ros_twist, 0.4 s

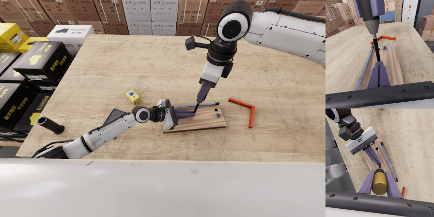R 444 -148 196, 0 0 -100, 90 -43 0, 34. L 440 -135 47, 25 -87 -43, -96 -28 0, 1. Base. Camera 138 1 594, 52 1 -86, 1 -100 0

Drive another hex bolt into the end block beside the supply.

right_twist: {linear: {x: 0.000, y: 0.000, z: 0.000}, angular: {x: 0.00, y: 0.00, z: 0.00}}
right_gripper: {position: 0.024}
left_twist: {linear: {x: 0.000, y: 0.000, z: 0.000}, angular: {x: 0.00, y: 0.00, z: 0.00}}
left_gripper: {position: 0.009}
cmd_vel: {linear: {x: 0.000, y: 0.000}, angular: {z: 0.000}}
